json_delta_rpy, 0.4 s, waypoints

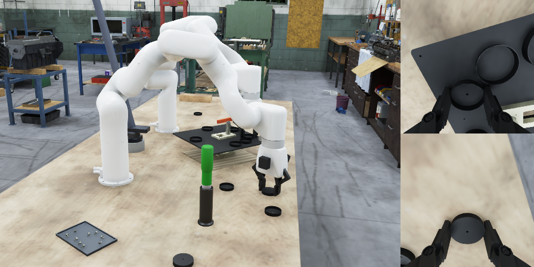R 615 -305 24, 0 0 -100, 86 -50 0, 51. L 508 37 109, 1 0 -100, -87 -50 -1, 51. Camera 630 -1581 596, -19 94 -29, 98 21 2

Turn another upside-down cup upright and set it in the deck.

{"right": {"position": {"x": -0.1, "y": -0.1, "z": 0.0}, "rotation": {"roll": 0.0, "pitch": -0.1, "yaw": -0.1}, "grip": 0.47}, "left": {"position": {"x": 0.0, "y": 0.0, "z": 0.1}, "grip": 0.74}}
